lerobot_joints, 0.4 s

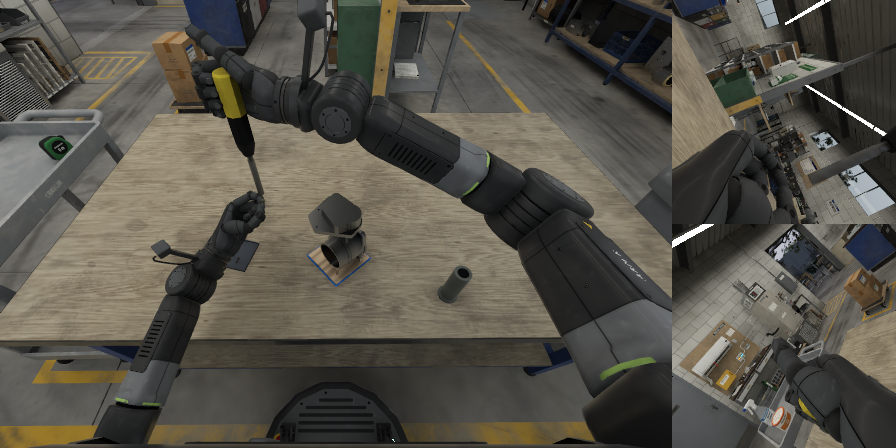R joints 75 13 -65 94 73 -22 93, 447 212 1241, -37 93 -1, 93 37 -2, 0, tips 65 95 80, 22 48 76, 5 46 76, -12 45 76, -29 49 76. L joints -1 19 -5 101 131 -30 -3, 472 147 994, 23 -90 36, -97 -25 0, 0, tips 18 -41 105, 19 -54 108, 6 -45 63, -10 -43 56, -22 -42 51. Torso joints 325. Base. Head 0 50. Camera 78 1 1411, 63 0 -78, 0 -100 0
{"right_j1.pos": 75.5, "right_j2.pos": 13.0, "right_j3.pos": -65.5, "right_j4.pos": 94.5, "right_j5.pos": 72.8, "right_j6.pos": -22.3, "right_j7.pos": 93.0, "right_grip.pos": 0, "right_thumb_x.pos": 65.4, "right_thumb_y.pos": 94.9, "right_thumb_z.pos": 79.6, "right_index_x.pos": 21.9, "right_index_y.pos": 48.5, "right_index_z.pos": 75.7, "right_middle_x.pos": 5.0, "right_middle_y.pos": 46.0, "right_middle_z.pos": 76.0, "right_ring_x.pos": -11.6, "right_ring_y.pos": 44.7, "right_ring_z.pos": 75.9, "right_little_x.pos": -29.0, "right_little_y.pos": 48.6, "right_little_z.pos": 75.9, "left_j1.pos": -0.8, "left_j2.pos": 18.9, "left_j3.pos": -5.0, "left_j4.pos": 100.7, "left_j5.pos": 130.9, "left_j6.pos": -29.5, "left_j7.pos": -3.4, "left_grip.pos": 0, "left_thumb_x.pos": 18.5, "left_thumb_y.pos": -40.9, "left_thumb_z.pos": 105.5, "left_index_x.pos": 19.1, "left_index_y.pos": -54.4, "left_index_z.pos": 107.7, "left_middle_x.pos": 6.5, "left_middle_y.pos": -44.6, "left_middle_z.pos": 62.9, "left_ring_x.pos": -9.9, "left_ring_y.pos": -43.3, "left_ring_z.pos": 56.1, "left_little_x.pos": -21.9, "left_little_y.pos": -41.8, "left_little_z.pos": 51.3, "t1.pos": 325.5, "forward.pos": 0.0, "left.pos": 0.0, "turn_left.pos": 0.0, "pan.pos": 0.0, "tilt.pos": 49.9}

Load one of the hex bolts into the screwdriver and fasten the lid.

{"right_j1.pos": 75.8, "right_j2.pos": 13.0, "right_j3.pos": -65.6, "right_j4.pos": 94.5, "right_j5.pos": 73.0, "right_j6.pos": -22.6, "right_j7.pos": 92.9, "right_grip.pos": 0, "right_thumb_x.pos": 64.6, "right_thumb_y.pos": 95.6, "right_thumb_z.pos": 79.0, "right_index_x.pos": 22.0, "right_index_y.pos": 48.1, "right_index_z.pos": 72.2, "right_middle_x.pos": 5.0, "right_middle_y.pos": 46.3, "right_middle_z.pos": 72.3, "right_ring_x.pos": -11.6, "right_ring_y.pos": 44.7, "right_ring_z.pos": 72.2, "right_little_x.pos": -29.4, "right_little_y.pos": 48.1, "right_little_z.pos": 75.1, "left_j1.pos": -0.8, "left_j2.pos": 18.9, "left_j3.pos": -5.0, "left_j4.pos": 100.8, "left_j5.pos": 130.9, "left_j6.pos": -29.6, "left_j7.pos": -3.4, "left_grip.pos": 0, "left_thumb_x.pos": 19.0, "left_thumb_y.pos": -46.0, "left_thumb_z.pos": 101.9, "left_index_x.pos": 19.2, "left_index_y.pos": -51.3, "left_index_z.pos": 106.5, "left_middle_x.pos": 6.4, "left_middle_y.pos": -44.6, "left_middle_z.pos": 63.6, "left_ring_x.pos": -10.0, "left_ring_y.pos": -43.5, "left_ring_z.pos": 55.9, "left_little_x.pos": -21.6, "left_little_y.pos": -41.9, "left_little_z.pos": 51.4, "t1.pos": 325.5, "forward.pos": 0.0, "left.pos": 0.1, "turn_left.pos": 0.0, "pan.pos": 0.0, "tilt.pos": 49.9}
